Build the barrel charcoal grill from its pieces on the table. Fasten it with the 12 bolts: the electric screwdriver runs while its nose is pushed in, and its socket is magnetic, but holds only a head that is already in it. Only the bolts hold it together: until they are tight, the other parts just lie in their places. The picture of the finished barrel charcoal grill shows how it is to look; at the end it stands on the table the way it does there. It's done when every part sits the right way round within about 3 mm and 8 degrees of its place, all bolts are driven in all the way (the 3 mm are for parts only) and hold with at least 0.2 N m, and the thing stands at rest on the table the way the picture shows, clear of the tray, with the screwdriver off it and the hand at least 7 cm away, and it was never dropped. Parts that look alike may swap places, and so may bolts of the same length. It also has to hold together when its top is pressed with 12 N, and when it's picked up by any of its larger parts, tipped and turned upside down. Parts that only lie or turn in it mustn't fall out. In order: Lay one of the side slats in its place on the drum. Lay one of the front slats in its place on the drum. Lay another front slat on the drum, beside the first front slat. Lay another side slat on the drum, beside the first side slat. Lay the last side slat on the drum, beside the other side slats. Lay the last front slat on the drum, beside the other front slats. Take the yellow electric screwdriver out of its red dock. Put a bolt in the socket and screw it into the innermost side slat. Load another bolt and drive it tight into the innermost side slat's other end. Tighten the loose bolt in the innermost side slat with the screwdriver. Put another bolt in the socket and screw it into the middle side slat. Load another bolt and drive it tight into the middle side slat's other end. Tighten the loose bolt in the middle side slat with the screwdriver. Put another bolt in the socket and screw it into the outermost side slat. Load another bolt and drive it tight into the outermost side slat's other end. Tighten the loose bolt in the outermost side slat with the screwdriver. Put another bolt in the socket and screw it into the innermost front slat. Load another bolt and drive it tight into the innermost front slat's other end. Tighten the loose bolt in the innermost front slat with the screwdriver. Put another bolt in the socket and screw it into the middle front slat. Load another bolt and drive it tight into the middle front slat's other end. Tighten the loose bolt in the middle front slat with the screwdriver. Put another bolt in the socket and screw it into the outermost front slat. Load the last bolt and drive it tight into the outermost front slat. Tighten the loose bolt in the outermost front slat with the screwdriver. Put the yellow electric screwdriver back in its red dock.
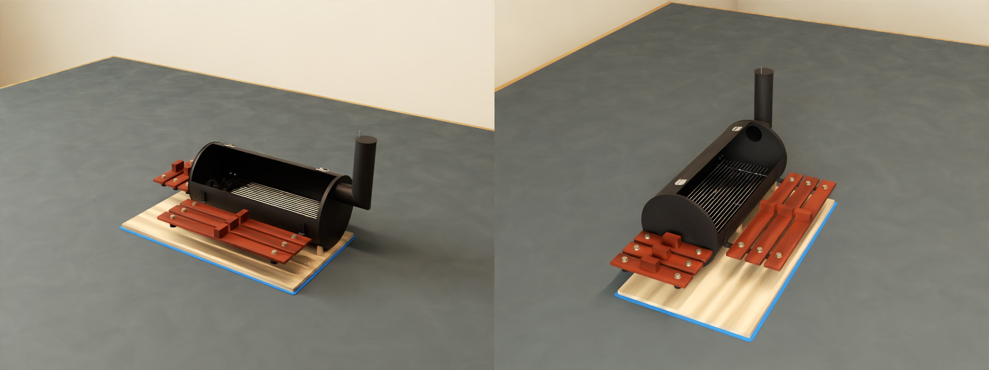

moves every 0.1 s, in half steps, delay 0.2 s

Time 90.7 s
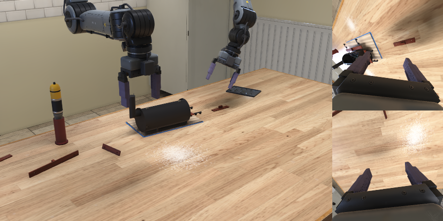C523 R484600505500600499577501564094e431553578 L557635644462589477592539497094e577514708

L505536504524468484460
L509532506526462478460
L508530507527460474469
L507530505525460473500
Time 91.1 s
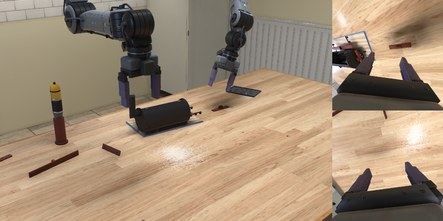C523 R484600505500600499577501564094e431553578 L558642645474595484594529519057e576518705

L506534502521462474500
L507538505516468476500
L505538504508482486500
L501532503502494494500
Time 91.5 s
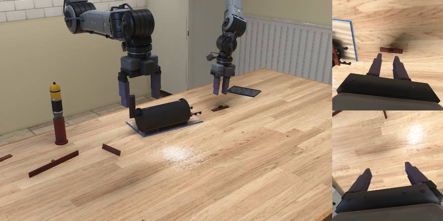C523 R484600505500600499577501564094e431553578 L560650646498600498585503552034e572525699

L502520501
L500510500500500500500
L500504500
hold
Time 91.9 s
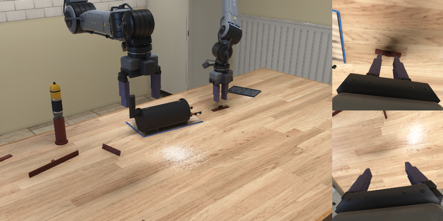C523 R484600505500600499577501564094e431553578 L560655647501600499584500555034e570529697

hold
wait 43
L500508500
L501518503502500501500e497506486
L499522504
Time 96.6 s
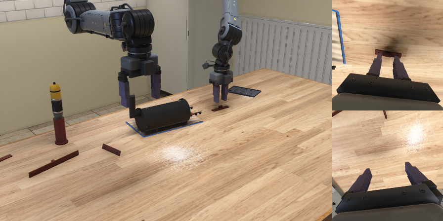C523 R484600505500600499577501564094e431553578 L561656647500600499584500555034e570529697

L499522502502500501500
L499520504
L499518502502500501500
L501514503
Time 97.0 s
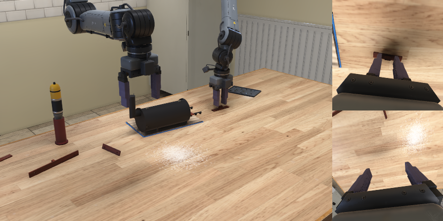C523 R484600505500600499577501564094e431553578 L560661647500600501584500555034e568531694

L500508500
L500504500
hold
hold
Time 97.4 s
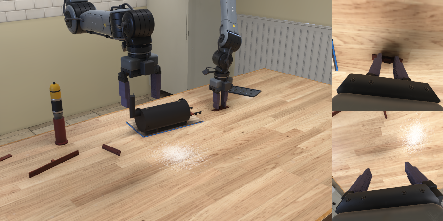C523 R484600505500600499577501564094e431553578 L560663648499600501584500555034e567533693

L500500500500500500467
hold
hold
hold
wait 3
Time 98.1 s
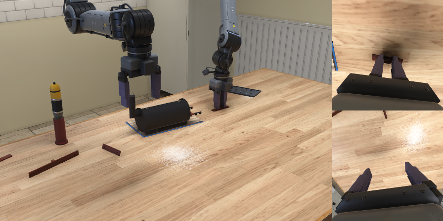C523 R484600505500600499577501564094e431553578 L560663648499600501584500555018e567533693

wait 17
L500496500
L500478500
L499460497
L493446491500510500500
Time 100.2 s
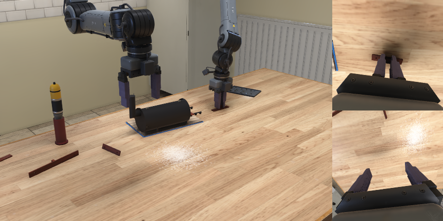C523 R484600505500600499577501564094e431553578 L560661647500600501584500555017e568532694

L480440479499522502500
L472458474499536502500e515480484
L469480470500546500500
L466492467500552500500
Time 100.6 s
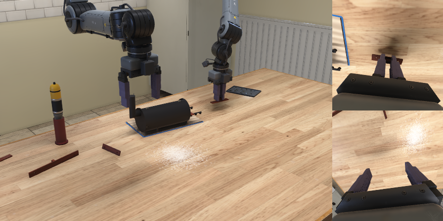C523 R484600505500600499577501564094e431553578 L558650644499600501590500544017e572526695

L467494470500552500500
L470494473499552502500
L472492474499552502500
L472490474500552500500
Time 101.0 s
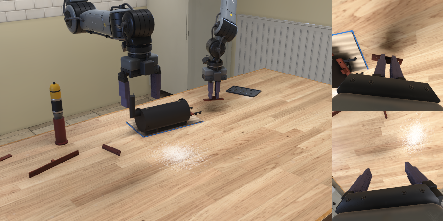C523 R484600505500600499577501564094e431553578 L550648637500600501600500507017e572526688

L472490472500554500500e503494460
L474488473500552500500
L474484473500552500500
L472482472499552502500
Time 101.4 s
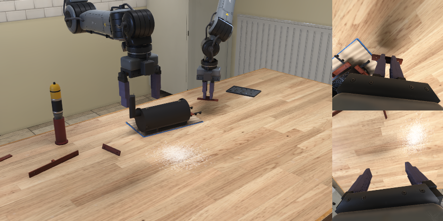C523 R484600505500600499577501564094e431553578 L544646631499600501594501466017e573526680

L472482472499552502500
L470482471500552500500e498488456
L467486470500550500500
L466506467500542500500
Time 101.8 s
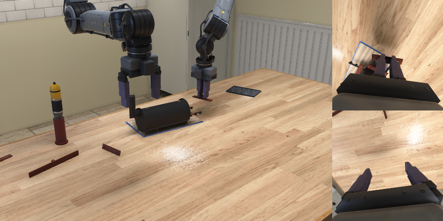C523 R484600505500600499577501564094e431553578 L537642625499600500573501432017e572524671

L464528471500530500500
L473532481500514500500
L487528490498504499500
L497518497
